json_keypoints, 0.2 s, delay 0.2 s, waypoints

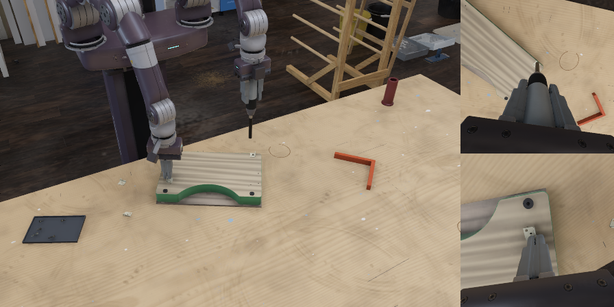R 466 -92 62, -3 -1 -100, -50 -87 2, 1. L 471 190 252, 0 0 -100, 0 100 0, 32. Base. Camera 1415 -361 899, -70 35 -62, 46 89 -1
{"right": {"points": [469.9, -91.2, 181.9, 471.4, -83.3, 61.8, 461.1, -101.2, 62.2]}, "left": {"points": [471.5, 189.6, 372.3, 471.5, 215.7, 252.4, 471.5, 163.9, 252.2]}, "base": [0.0, 0.0, 0.000]}

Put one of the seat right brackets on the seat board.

{"right": {"points": [470.3, -92.0, 176.4, 472.0, -84.3, 56.2, 462.0, -101.6, 56.6]}, "left": {"points": [470.3, 190.2, 373.7, 471.0, 211.0, 253.7, 471.2, 168.9, 253.8]}, "base": [-0.4, -0.6, 0.000]}
